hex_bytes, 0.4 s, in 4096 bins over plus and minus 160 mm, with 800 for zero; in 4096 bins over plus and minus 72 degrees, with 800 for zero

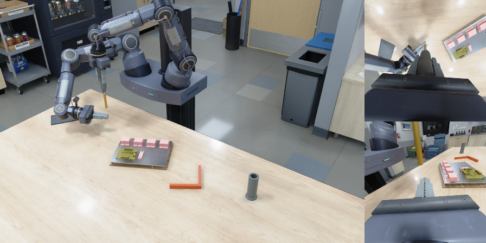R -404 910 1457, 99 12 -4, -4 0 -100, 2. L -394 704 1459, -3 100 0, 68 2 -73, 31. Base. Camera 1007, -1 54 84, 100 2 0

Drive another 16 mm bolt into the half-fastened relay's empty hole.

800800800800800800FFF7D882E90F800800800FFF800800800
